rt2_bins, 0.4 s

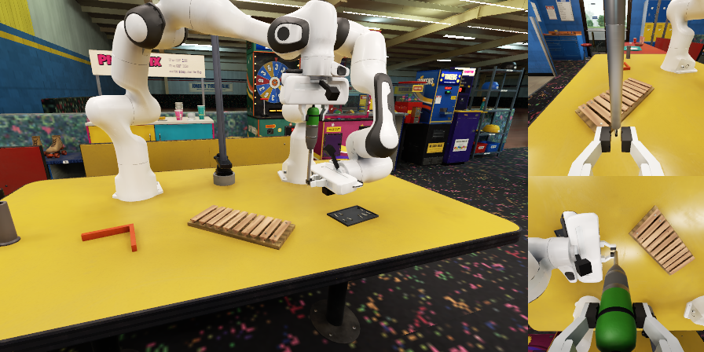R 460 195 337, -2 -1 -100, 0 -100 1, 36. L 458 205 135, 0 -99 -12, -100 0 0, 11. Camera 1155 -174 401, -91 29 -30, 30 95 1

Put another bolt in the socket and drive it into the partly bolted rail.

0 128 128 133 128 128 128 255 127 160 125 138 128 118 220
